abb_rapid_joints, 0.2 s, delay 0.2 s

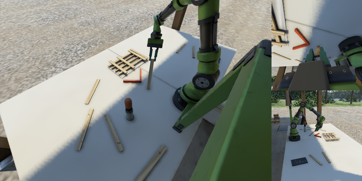R joints 0 24 -25 106 -2 97 -7, 321 -49 893, -26 43 -86, -86 -51 1, 22. Camera 29 445 1297, 40 -44 -80, -74 -67 0
MoveAbsJ [0.4,24.4,-25.3,105.8,-2.2,96.6,-6.9], vmax, fine, tool0;
g_MoveTo 22.2;

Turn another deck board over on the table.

MoveAbsJ [-5.0,25.8,-28.7,112.8,5.5,67.2,4.0], vmax, fine, tool0;
g_MoveTo 0.0;
